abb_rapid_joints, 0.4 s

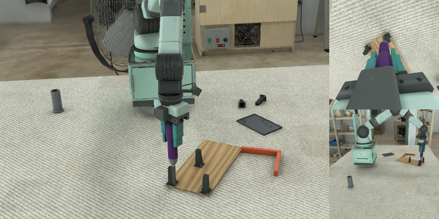R joints -15 55 -17 76 17 52 41, 588 18 169, 0 0 -100, -74 -67 0, 35. Camera 1819 -7 840, -91 0 -42, 3 100 -4
MoveAbsJ [-14.8,54.5,-17.3,76.1,17.2,52.0,41.4], vmax, fine, tool0;
g_MoveTo 34.9;

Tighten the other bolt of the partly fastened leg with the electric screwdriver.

MoveAbsJ [-14.5,54.9,-16.9,76.1,17.5,51.8,41.1], vmax, fine, tool0;
g_MoveTo 25.0;
